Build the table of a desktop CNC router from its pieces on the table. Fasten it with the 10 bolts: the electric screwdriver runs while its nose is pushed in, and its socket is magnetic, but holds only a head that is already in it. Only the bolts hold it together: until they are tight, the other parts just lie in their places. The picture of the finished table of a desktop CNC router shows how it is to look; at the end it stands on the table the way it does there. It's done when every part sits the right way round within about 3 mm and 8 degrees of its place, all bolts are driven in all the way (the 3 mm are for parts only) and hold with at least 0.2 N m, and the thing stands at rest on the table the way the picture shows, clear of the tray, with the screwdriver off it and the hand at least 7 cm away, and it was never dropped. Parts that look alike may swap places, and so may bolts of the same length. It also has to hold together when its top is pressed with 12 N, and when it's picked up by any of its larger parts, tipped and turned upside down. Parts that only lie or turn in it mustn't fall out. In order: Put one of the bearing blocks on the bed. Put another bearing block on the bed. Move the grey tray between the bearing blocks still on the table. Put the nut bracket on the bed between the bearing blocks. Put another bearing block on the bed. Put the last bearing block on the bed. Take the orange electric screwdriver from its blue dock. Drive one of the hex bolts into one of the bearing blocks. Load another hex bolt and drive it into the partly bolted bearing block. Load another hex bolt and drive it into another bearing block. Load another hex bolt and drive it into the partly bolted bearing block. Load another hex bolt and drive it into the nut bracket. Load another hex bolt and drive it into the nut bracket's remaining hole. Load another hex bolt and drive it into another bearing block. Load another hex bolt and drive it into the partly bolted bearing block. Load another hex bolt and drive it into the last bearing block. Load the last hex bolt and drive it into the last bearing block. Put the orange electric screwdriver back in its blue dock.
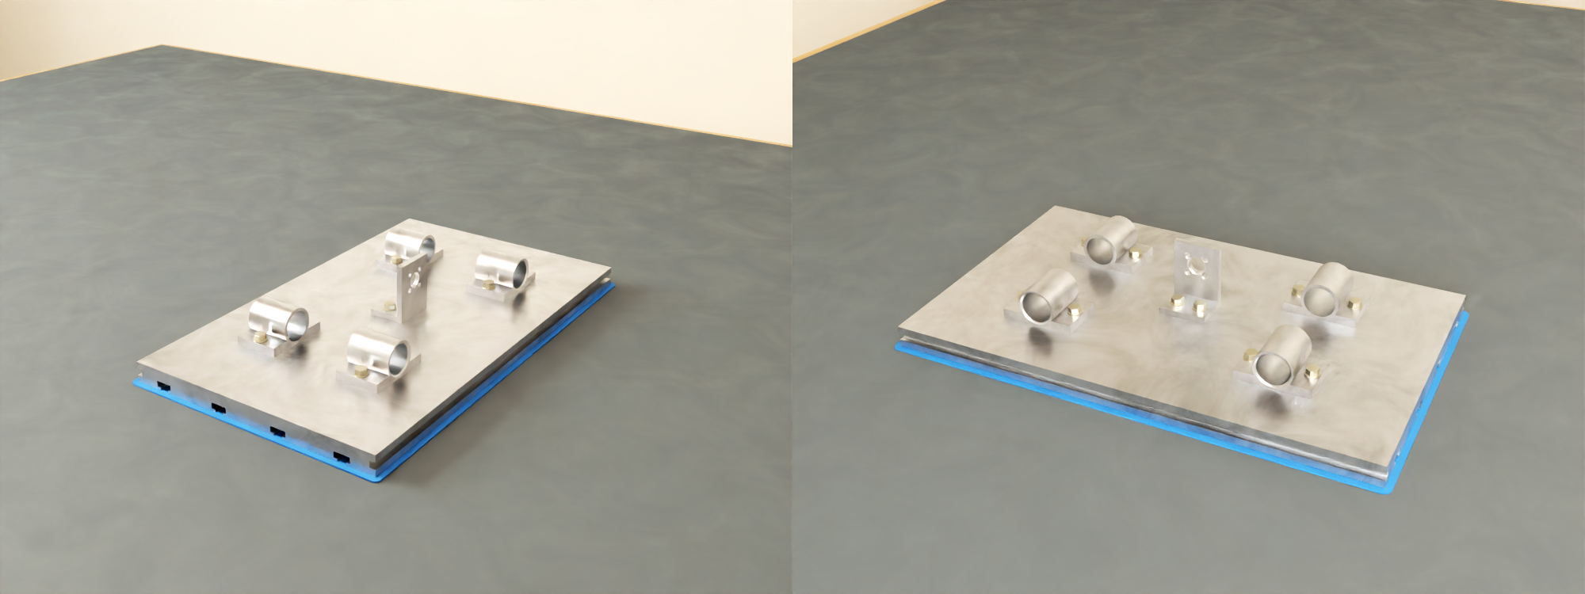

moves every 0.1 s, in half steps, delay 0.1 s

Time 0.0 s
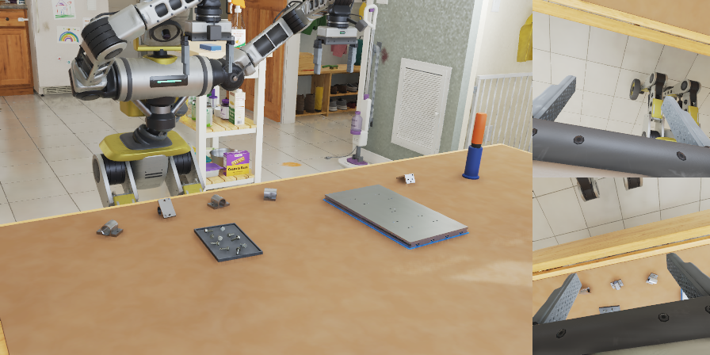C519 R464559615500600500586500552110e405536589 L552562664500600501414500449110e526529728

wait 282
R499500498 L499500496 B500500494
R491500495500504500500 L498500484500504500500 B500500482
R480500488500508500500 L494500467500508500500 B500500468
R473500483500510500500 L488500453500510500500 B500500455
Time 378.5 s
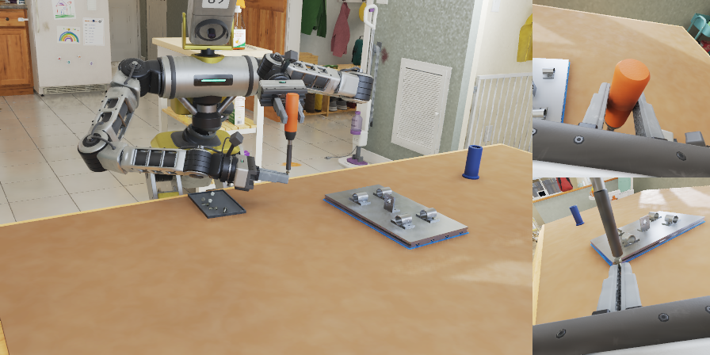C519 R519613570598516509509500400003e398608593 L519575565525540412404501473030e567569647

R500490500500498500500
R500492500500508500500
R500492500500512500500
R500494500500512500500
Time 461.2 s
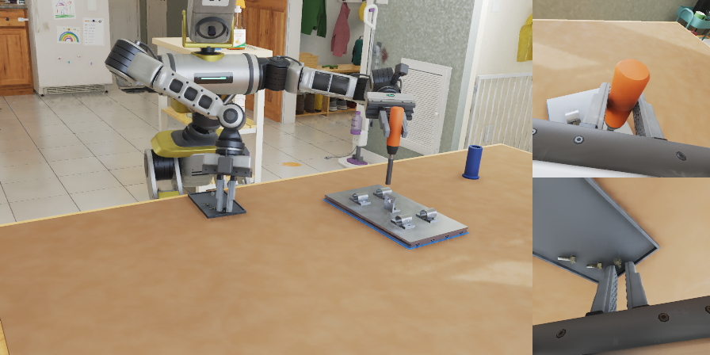C519 R481627549496594466599500487012e419549587 L576577557501540408400500499030e582577676

L411484520
L405494519
L403498516
L400502513e490500472
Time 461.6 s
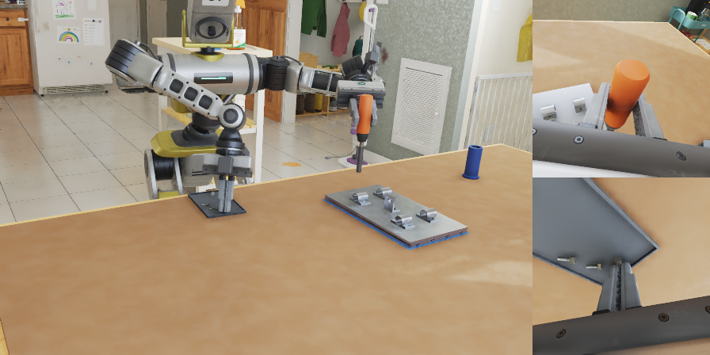C519 R481627549496594466599500487003e419549587 L557573560501540408400500499030e581576674

L399504511
R499500498 L399504511
R497494500 L402506512
R497484500 L415506512
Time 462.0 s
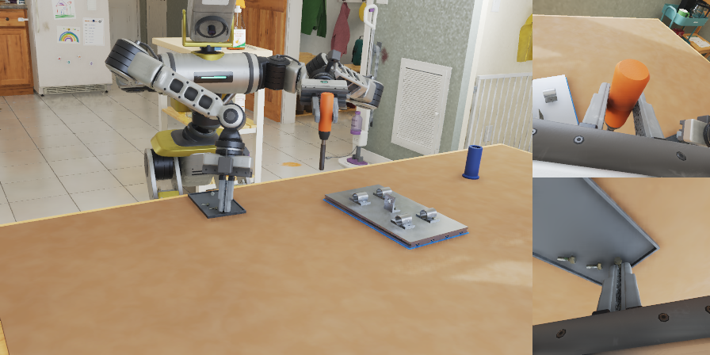C519 R481627549496594466599500487003e419548586 L535573563501540408400500499030e578577665

R498476501 L428506512e479500461
R500478500 L449504510
R500486500 L468502505
L486500501
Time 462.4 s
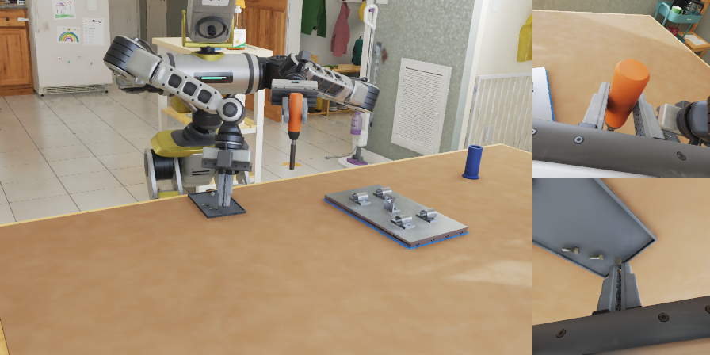C519 R481623549496594466599500488003e418546587 L519575566501539408400500499030e573578656

R500498500
hold
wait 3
L500500500
hold
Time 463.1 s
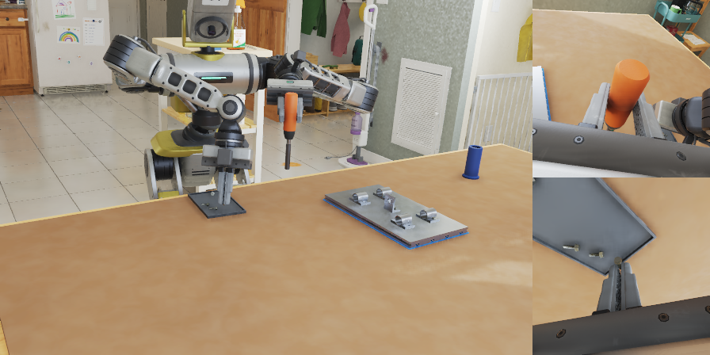C519 R481622549496594466599500488003e418546587 L517575566501540408400500499030e572578655

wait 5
R501500502
R507500505503502495500 L500500500498506501500
R512500508508506488500 L500498500498510501500
R522500511515512478500 L500498500500508500500
R532502515521518468500
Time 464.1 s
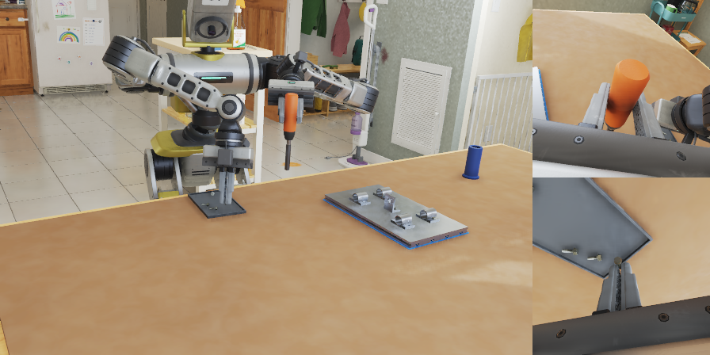C519 R482622550499595469599496485003e417547587 L517575565497539408400500503030e573578657

R538502518526524462500
R540500524532526459500
R543498525536526458500
R546498525537526460500
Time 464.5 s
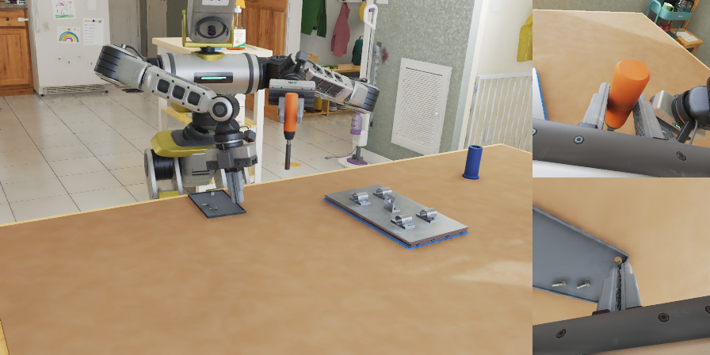C519 R490623554521597486591475466003e412552585 L517575565496539408400500504030e574578657

R546498525540524463500
R544496526544524465500
R542494523546522468500
R540490522548522470500
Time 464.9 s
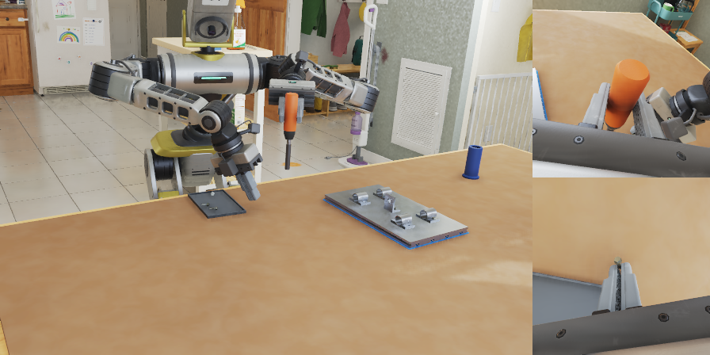C519 R500622560547588508573466441003e408562583 L517575565496539408400500504030e574578657

R540488524549520471500
R538484526550518473500
R538482526551514477500
R536480523549510481500e520538502
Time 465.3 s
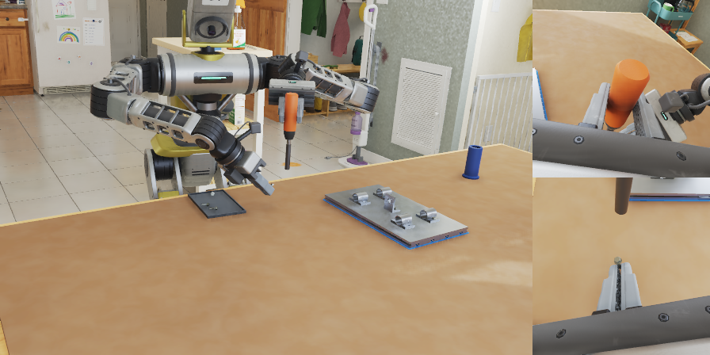C519 R509619565567568529556479420003e409573582 L517575565496539408400500504030e574578657

R533480519540508483500 Le501498502
R527482514528506488500
R519484511515504493500
R511496507506502498500
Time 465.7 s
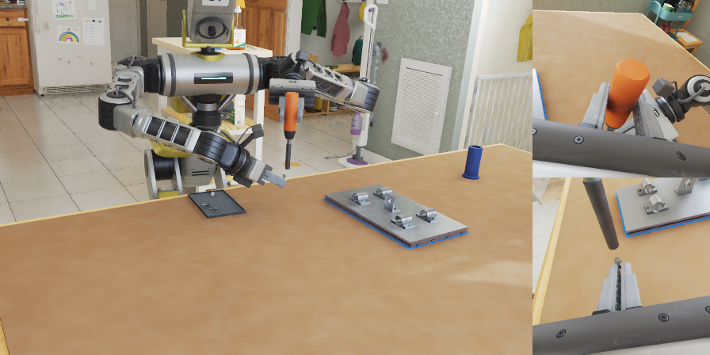C519 R516614569577548543549498413003e413579583 L517574565496539408400500504030e574577657

R505494503502500499500
hold
hold
hold
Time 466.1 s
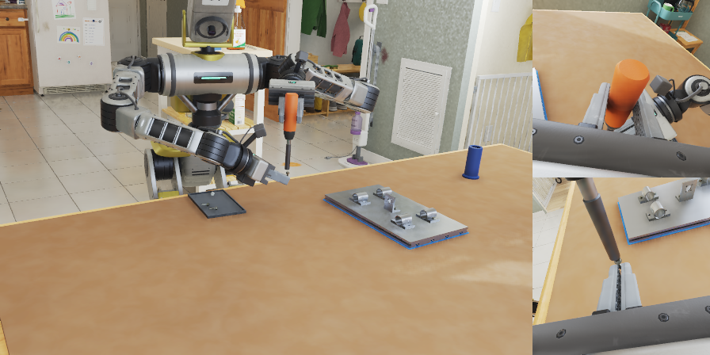C519 R517614570577546543549500413003e414580583 L517575565496539408400500504030e574578657

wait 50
R498496501
R496492501501500502500
R497488500
R500488500
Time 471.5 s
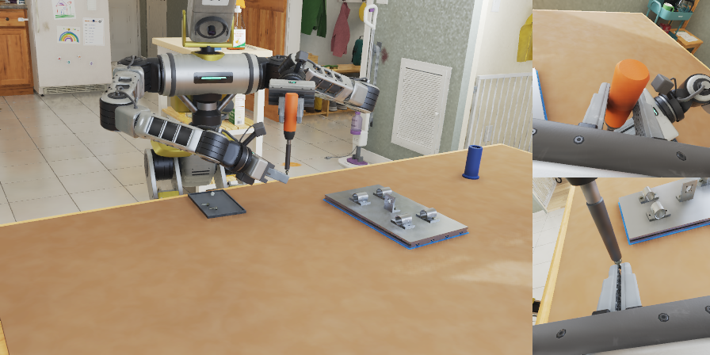C519 R517613570577547544549501413003e413579583 L517575565496539408400500504030e574578657

R500490500500506500500
R500494500500512500500
R500496500499514498500
R500496500500514497500
